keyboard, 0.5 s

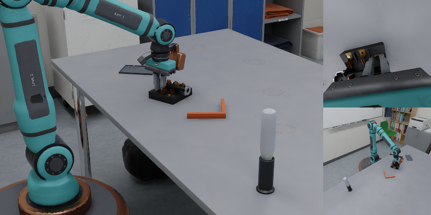R -32 733 1873, -6 100 4, -78 -7 62, 16. Base. Camera 764, -1 40 92, 100 3 0

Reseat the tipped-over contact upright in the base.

> w1 x6
